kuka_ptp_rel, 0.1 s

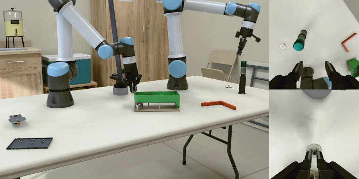R joints 54 1 137 145 91 55, 191 -19 75, 9 10 -99, 2 99 10, 12. L joints -51 -6 104 83 87 -15, 410 621 272, -12 -23 -97, 60 -79 12, 59. Camera 1699 -909 452, -84 50 -21, 51 86 0

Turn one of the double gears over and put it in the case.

R: PTP_REL {A1 0.38, A2 1.26, A3 -0.60, A4 5.06, A5 0.50, A6 0.97}
R: GRIP(0.0)
L: PTP_REL {A1 1.46, A2 2.50, A3 -1.09, A4 -4.67, A5 -0.97, A6 -3.93}
L: GRIP(62.2)
